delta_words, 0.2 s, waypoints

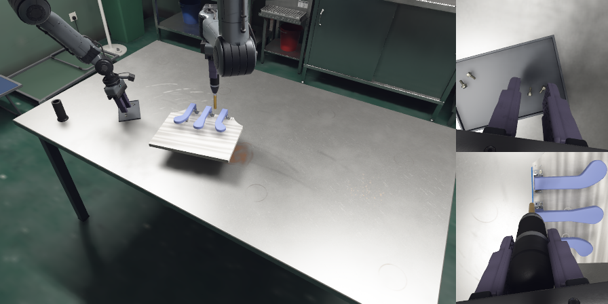R -47 622 1119, -1 100 1, -13 0 -99, 36. L -448 857 1217, 24 97 -4, -17 0 -98, 28. Base. Camera 900, 1 68 74, 100 -1 0

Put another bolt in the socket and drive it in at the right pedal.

R up 1 close 36 L right 0 B500500500
